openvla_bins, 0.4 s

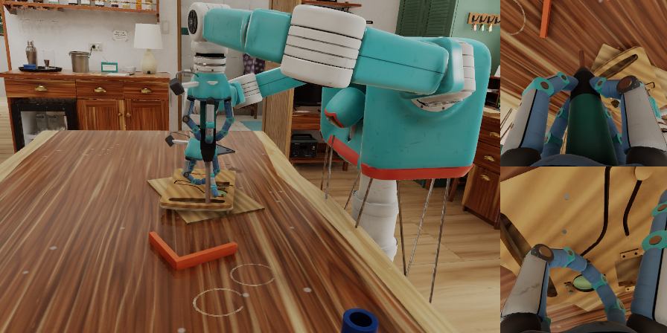R -126 46 1023, -5 95 30, 87 -11 47, 0, tips 0 -6 111, 91 0 113, 0 6 111, -89 0 115. L -84 -63 799, -5 94 35, -99 0 -15, 20, tips 0 17 122, 17 0 122, 0 -16 122, -18 0 122. Base. Camera 1166, 5 -95 -30

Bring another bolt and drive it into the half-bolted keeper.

127 131 129 128 128 128 0 128 128 128 128 128 127 128 128 128 128 128 128 128 128 128 128 128 128 11 128 128 128 128 128 128 128 128 128 128 128 128 128 128 128
